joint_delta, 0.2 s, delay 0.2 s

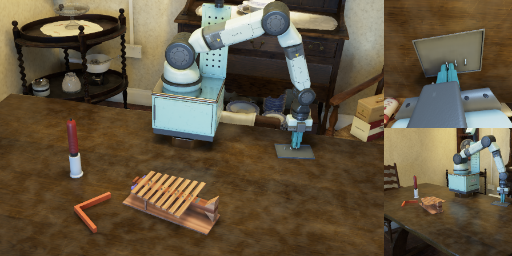R joints -91 59 4 102 -20 20 98, -30 447 22, 5 2 -100, 24 -97 -1, 6. Camera 1684 339 1072, -84 -16 -51, -21 98 4

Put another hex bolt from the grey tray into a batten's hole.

R668438610565466545318494
